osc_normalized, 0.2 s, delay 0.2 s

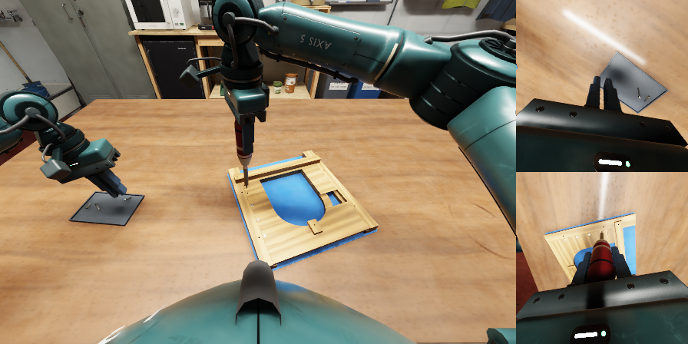R 450 29 190, 0 1 -100, 94 34 1, 34. L 411 337 77, 0 -22 -98, -25 95 -21, 8. Base. Head 0 44. Camera 112 0 428, 72 0 -69, 0 -100 0

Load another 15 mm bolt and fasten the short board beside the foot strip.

[0.000, 0.000, 0.000, 0.000, 0.000, 0.000, 0.99, -0.011, 0.168, -0.047, 0.110, 0.027, 0.300, 0.83, 0.000, 0.000, 0.000, 0.000, 0.000]
